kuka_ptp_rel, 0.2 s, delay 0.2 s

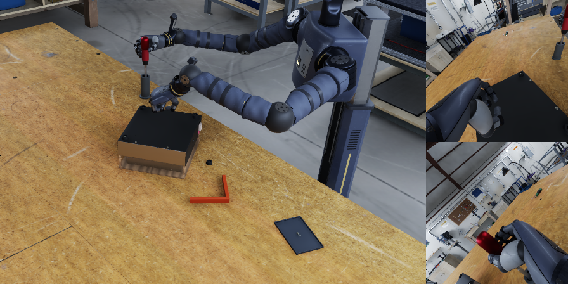R joints 39 42 -19 64 127 -42 7, 700 -314 225, 26 96 -6, 97 -25 6, 22, tips 16 27 124, 21 66 125, 4 63 125, -12 62 122, -28 63 109. L joints 78 40 -70 82 80 -61 24, 654 149 199, -10 -26 -96, -94 35 0, 2, tips 17 -35 106, 18 -60 108, 6 -43 74, -10 -40 66, -21 -39 60. Torso joints 633. Base. Camera 794 1779 1152, -16 -82 -55, -99 15 6

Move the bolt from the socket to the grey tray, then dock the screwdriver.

R: PTP_REL {A1 -0.58, A2 -0.95, A3 0.75, A4 -1.39, A5 0.28, A6 -0.77, A7 -1.90}
R: GRIP(7.5)
L: PTP_REL {A1 0.01, A2 0.00, A3 -0.01, A4 0.04, A5 -0.03, A6 -0.01, A7 0.05}
